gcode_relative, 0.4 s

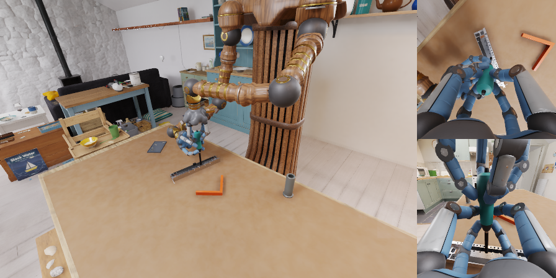R 547 -102 145, 8 100 1, 70 -5 -71, 35, tips 0 -29 178, 29 1 177, 2 25 178, -25 -1 178. L 546 -99 211, -8 -9 -99, -19 98 -8, 28, tips 0 23 177, 23 -2 179, 0 -25 179, -25 -1 176. Base. Camera 1161 658 737, -59 -65 -49, -71 70 -7

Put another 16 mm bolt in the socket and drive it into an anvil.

T1 G91 G1 X0.0 Y0.2 Z-1.1 A0.0 B0.0 C0.0 S20.4
T1 M100 (ring) 0.0 1.0 0.0
T2 G91 G1 X0.3 Y-0.4 Z0.5 A0.0 B0.0 C0.0 S13.5
